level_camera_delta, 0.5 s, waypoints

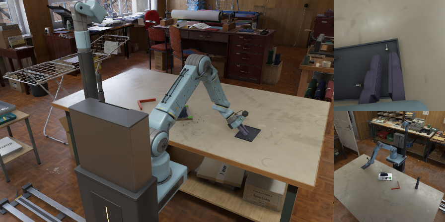R 406 746 1231, 63 64 -43, -56 0 -83, 11. Base. Camera 1543, -1 44 90, 100 2 0

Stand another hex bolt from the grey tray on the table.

R519521489500505500500
